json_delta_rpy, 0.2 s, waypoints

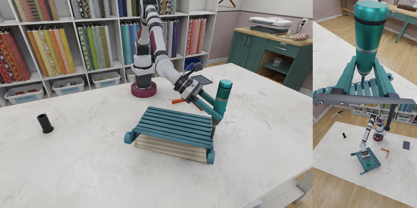R 613 41 228, 72 51 -46, 58 -81 0, 38. Camera 926 -336 564, -75 35 -56, 42 91 0

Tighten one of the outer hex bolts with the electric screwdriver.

{"arm": {"position": {"x": -0.6, "y": -0.8, "z": 2.0}, "rotation": {"roll": 0.0, "pitch": 0.0, "yaw": -4.0}, "grip": 0.00}}
